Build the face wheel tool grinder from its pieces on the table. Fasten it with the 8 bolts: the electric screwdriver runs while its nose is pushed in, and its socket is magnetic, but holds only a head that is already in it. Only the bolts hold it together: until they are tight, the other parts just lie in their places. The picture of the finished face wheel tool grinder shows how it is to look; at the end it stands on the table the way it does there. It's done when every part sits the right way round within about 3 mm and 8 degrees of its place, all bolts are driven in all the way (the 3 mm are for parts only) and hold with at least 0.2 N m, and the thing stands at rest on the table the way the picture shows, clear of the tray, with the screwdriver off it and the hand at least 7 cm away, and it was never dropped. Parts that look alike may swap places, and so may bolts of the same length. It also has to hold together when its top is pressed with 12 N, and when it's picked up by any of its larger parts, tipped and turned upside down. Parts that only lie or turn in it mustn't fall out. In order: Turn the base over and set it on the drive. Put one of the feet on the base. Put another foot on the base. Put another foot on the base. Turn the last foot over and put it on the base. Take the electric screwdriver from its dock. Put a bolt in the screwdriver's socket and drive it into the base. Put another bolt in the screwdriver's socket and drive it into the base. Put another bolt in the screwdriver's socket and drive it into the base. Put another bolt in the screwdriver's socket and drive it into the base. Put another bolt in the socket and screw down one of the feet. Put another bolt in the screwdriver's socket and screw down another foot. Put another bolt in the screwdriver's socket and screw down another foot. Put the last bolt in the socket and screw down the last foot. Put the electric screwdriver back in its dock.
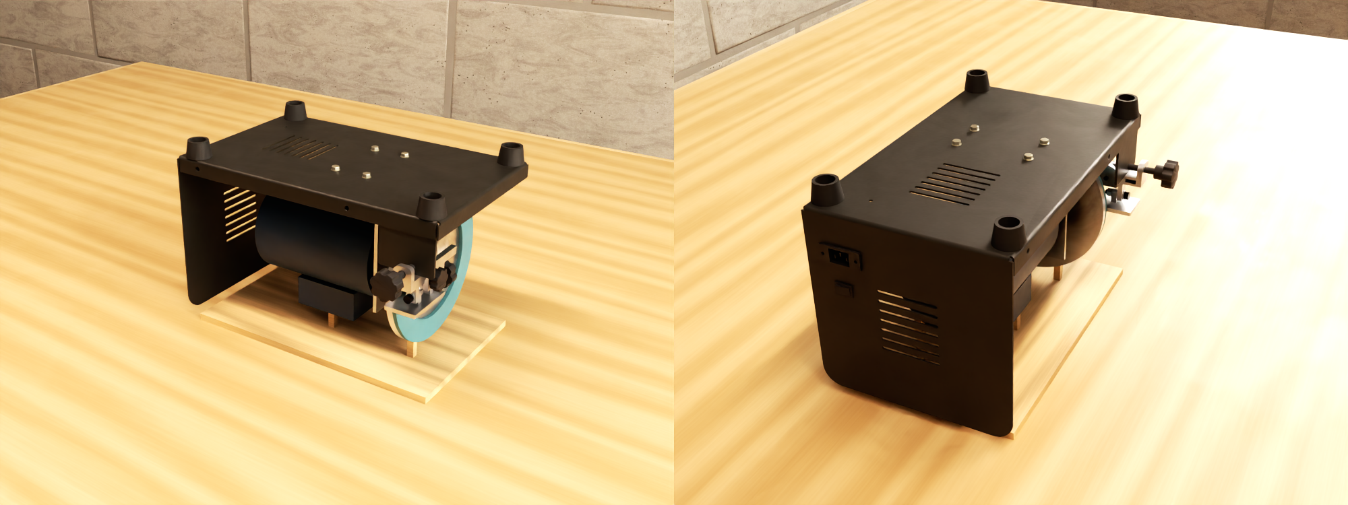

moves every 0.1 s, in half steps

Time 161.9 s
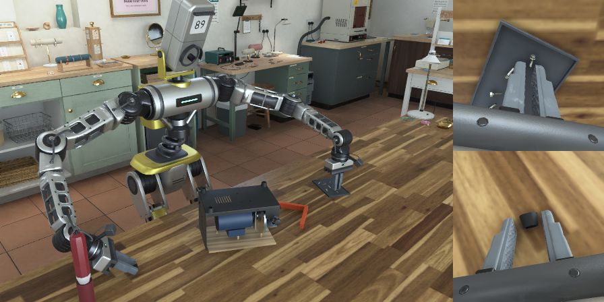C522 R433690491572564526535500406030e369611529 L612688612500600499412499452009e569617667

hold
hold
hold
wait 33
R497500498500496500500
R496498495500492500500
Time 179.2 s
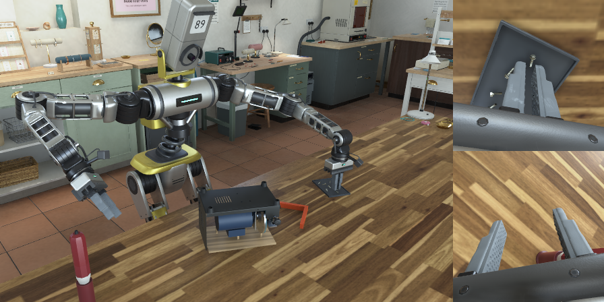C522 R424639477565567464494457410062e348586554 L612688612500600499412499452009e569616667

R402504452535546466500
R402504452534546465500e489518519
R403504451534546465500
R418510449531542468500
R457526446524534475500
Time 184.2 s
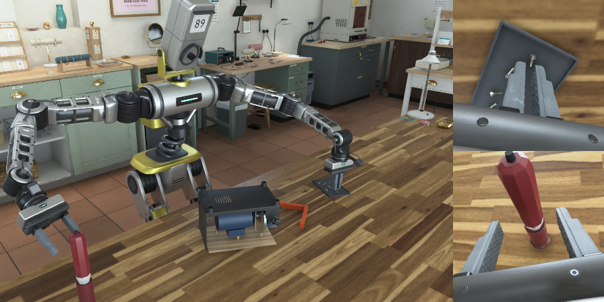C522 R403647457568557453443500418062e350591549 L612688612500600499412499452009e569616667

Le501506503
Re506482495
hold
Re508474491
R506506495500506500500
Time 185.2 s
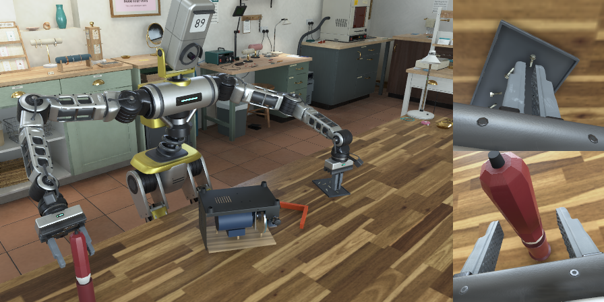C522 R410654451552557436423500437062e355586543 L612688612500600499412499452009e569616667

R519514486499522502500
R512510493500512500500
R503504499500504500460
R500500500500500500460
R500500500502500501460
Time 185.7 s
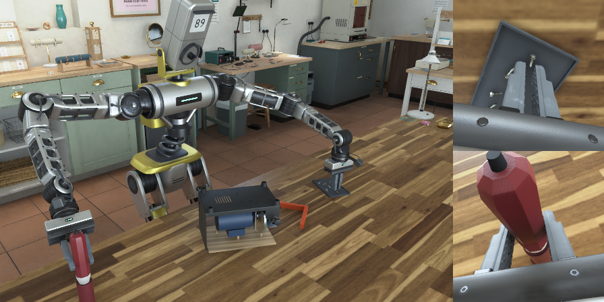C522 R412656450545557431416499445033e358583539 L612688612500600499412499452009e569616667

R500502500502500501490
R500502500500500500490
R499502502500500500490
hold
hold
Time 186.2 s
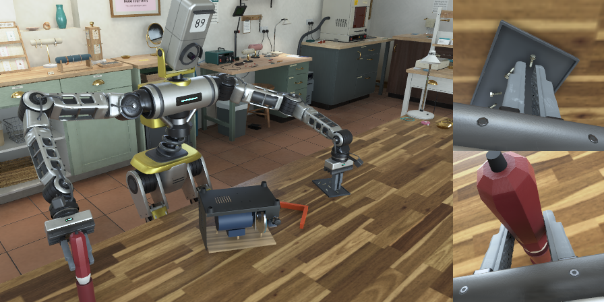C522 R412656450544557431416499445033e358583539 L612688612500600499412499452009e569616667

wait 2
R500500500
R500478500
R500448500
R498416499
R500402500
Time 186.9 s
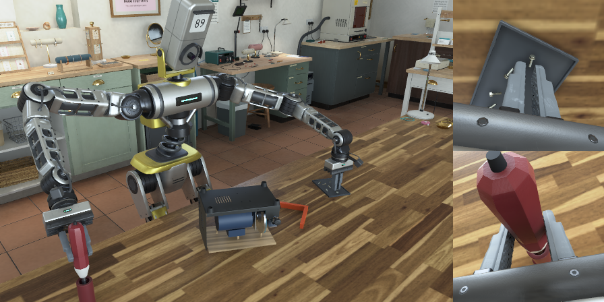C522 R412648450544558432416499445033e360574540 L612688612500600499412499452009e569616667

R501402498 L500500500
R501404498e507446529
R511408505497496498500
R524412514496490495500e496470531
R553430532494478491500
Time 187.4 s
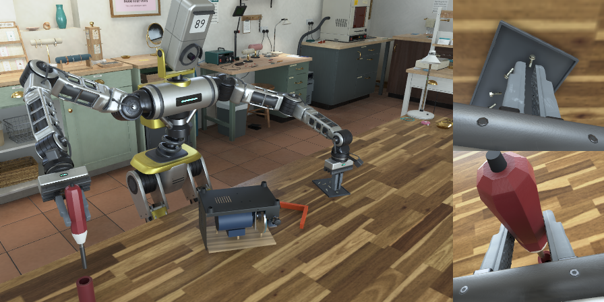C522 R415623451548557433418500442033e361561547 L611688612500600499412499452009e569616667

R582448546492468487500
R597460557489462485500
R597462559489460485500
R598464562490460483500
R599462561490462483500
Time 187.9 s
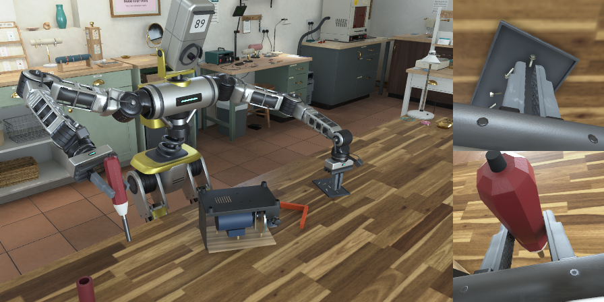C522 R439612465574544449442502419033e355570549 L612688612500600499412499452009e569616667

R599464561490462483500
R598462562489460485500
R597462564489460485500
R596464565490462486500
R595468567492464487500
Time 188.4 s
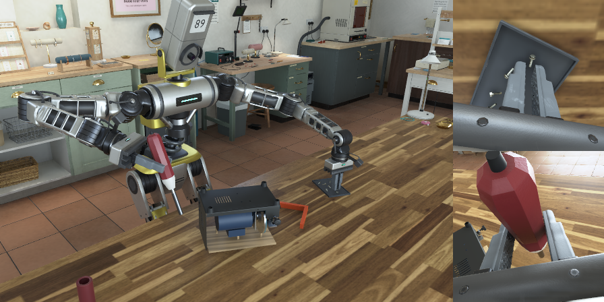C522 R465602482593528475474499403033e357585540 L612688612500600499412499452009e569616667

R592470568492466487500
R590474567492468490500
R591478565493472493500
R593482566495476497500
R591486569496478499500
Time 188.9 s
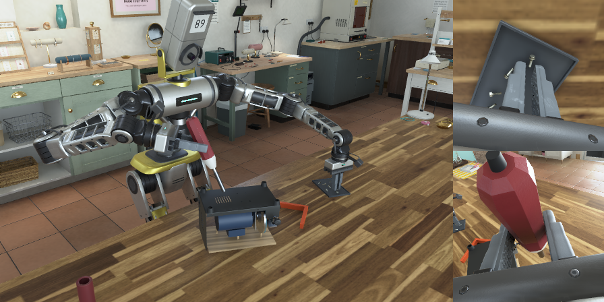C522 R490597499598521501502494400033e374610526 L612688611500600499412500452009e569616667

R588490570497480501500
R588496570498482503500
R587500571498486506500
R584504569499490509500
R581510570499494512500
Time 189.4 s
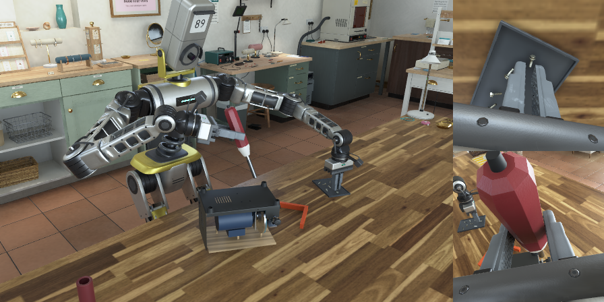C522 R514596518595527515517492402033e398616517 L612688612500600499412499452009e569616667

R580516571501496513500
R581518573501498516500
R581518573502500518500
R581520570502502518500
R580522567500502517500
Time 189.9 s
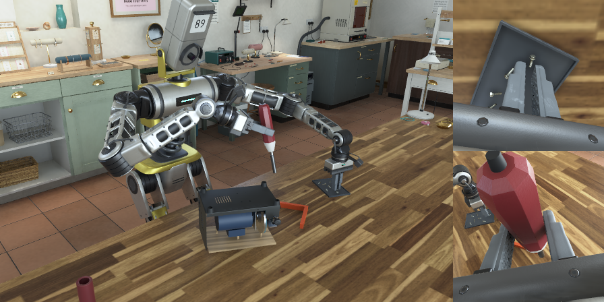C522 R536600537590541516520495402033e425613515 L612688612500600499412499452009e569616667

R579522569500502517500
R580522571502502518500
R576524569502502518500
R569522562501500516500
R547526542502500511500
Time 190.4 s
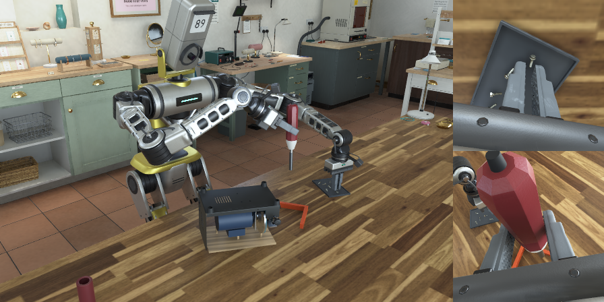C522 R557606556582555516519499402033e451607523 L612688612500600499412499452009e569616667

R523530520
R507524505
hold
hold
hold
hold
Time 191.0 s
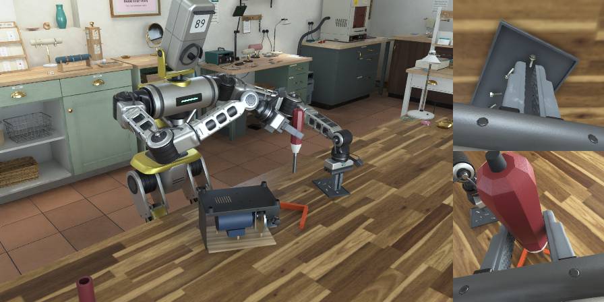C522 R560611558581557516519500402033e454608525 L612688612500600499412499452009e569616667

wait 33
L500500500
L498506499500498500500
L498512499
L498514499501498498500
L498512499
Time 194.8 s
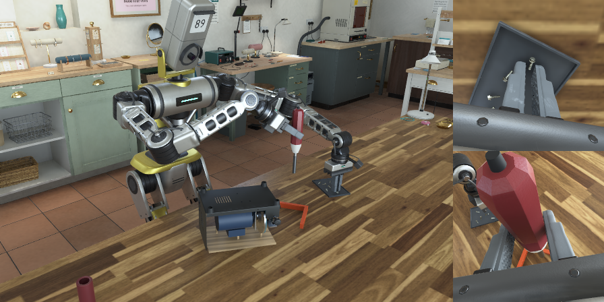C522 R560611558581557516519500402033e454608525 L611690611500600500413500451009e569617666

L497508501
L499504502500500500497
hold
L500502500500500500497
hold
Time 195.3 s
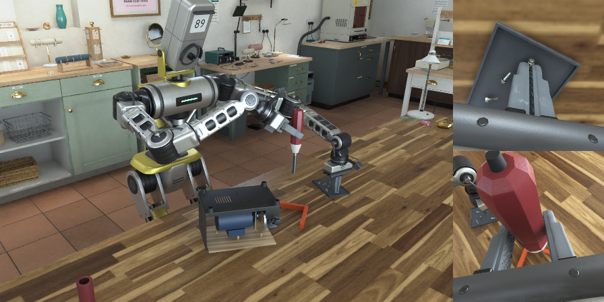C522 R560611558581557516519500402033e454608525 L611691611500600500413500451001e568617666

hold
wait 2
L502502501500500500507
hold
hold
L499502502
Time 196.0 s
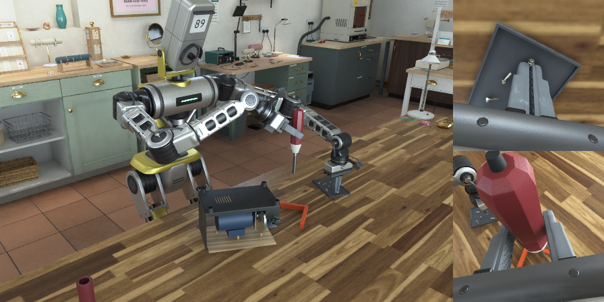C522 R560611558581557516519500402033e454608525 L611691611500600500413500451002e568617666

hold
L498496499498500499500
L493472495496504499500
L486446485489508502500
L463446465472520505500
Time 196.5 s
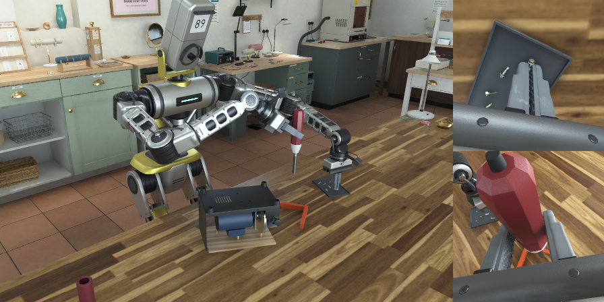C522 R560611558581557516519500402033e454608525 L610686610500600496411498454002e569615670

L441462445456532508500
L430474435447538510500
L427476433444540510500
L424474434442538507500
L424470434441534505500
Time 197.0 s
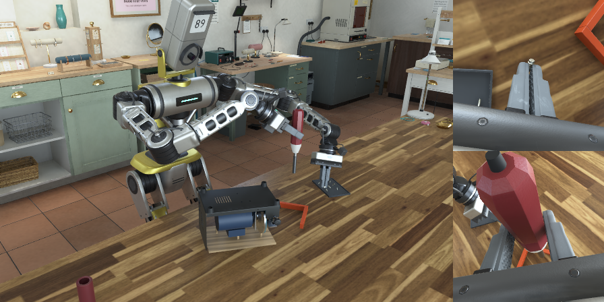C522 R560611558581557516519500402033e454608525 L592678594485588454403478490002e566616681

L425464436437528503500
L423458435437524500500
L422452437435518496500
L420446436433514495500
L421442439432506493500
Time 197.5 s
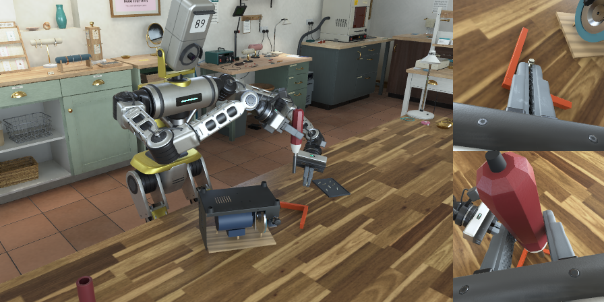C522 R560611558581557516519500402033e454608525 L571666577472549418404484522002e561622688

L425438444435498492500
L436442444447494493500
L452452443462494496500
R500498500 L469468450478498497500
L481482460491500499500
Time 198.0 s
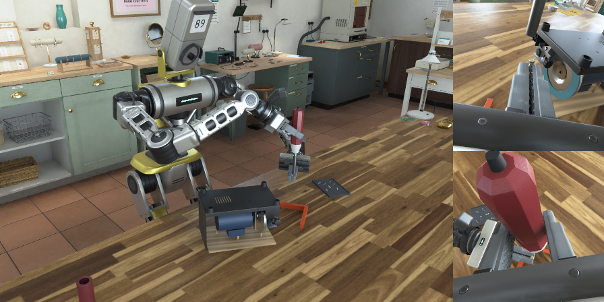C522 R560611558581557516519500402033e454608525 L556653562477513404403499523002e554637685

L493492478
hold
L500500500500500500500
hold
hold
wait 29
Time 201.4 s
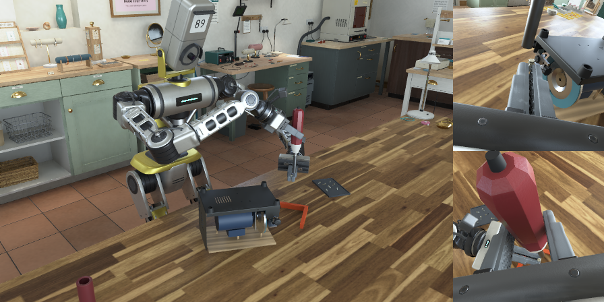C522 R560611558581557516519500402033e454608525 L556652559477512403403499523002e555637683

R494502505
R488508511
R489510509
R495506504
R499502502
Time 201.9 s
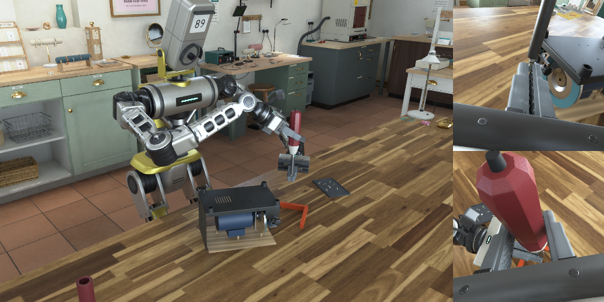C522 R558613560581557516519500402033e453609525 L556652559477512403403499523002e555637683

hold
R499500502500500500500
hold
R500500500
hold
R500500500
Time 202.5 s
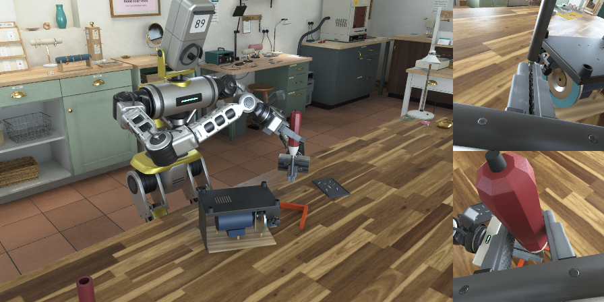C522 R558613560581557516519500402033e453610525 L556652559477512403403499523002e555637683

R501500503
R499502502
R498504499
R498506499 L497498501
R500510500
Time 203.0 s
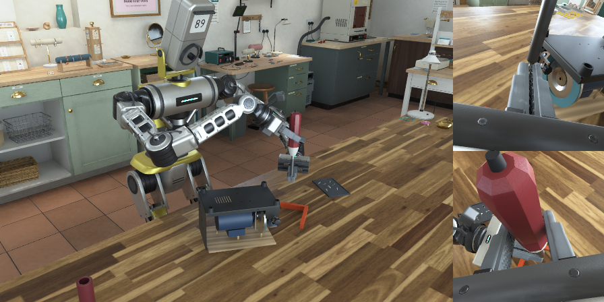C522 R558614560581557516519500402033e453610525 L556652559477513404403499523002e555637683

R500510500
hold
hold
R500506500
R502506501
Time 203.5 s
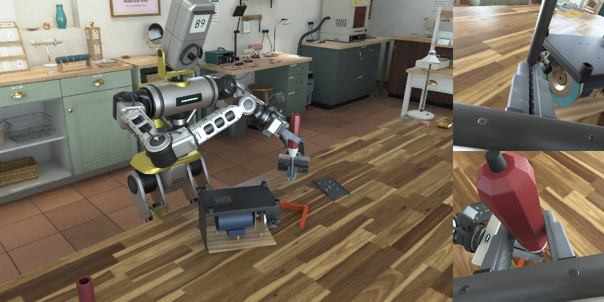C522 R558615560581557516519500402033e453611525 L555652559477513404403499523002e555637683

R502508501
hold
hold
R502506501
hold
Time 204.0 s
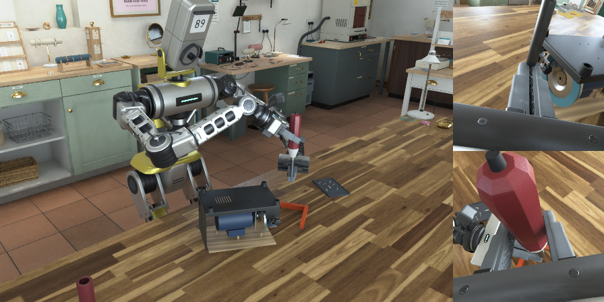C522 R558615560581557516519500402033e453611525 L556652559477513404403499523002e555637683

R502500501
R502494501
R500494500
R500496500
hold
hold
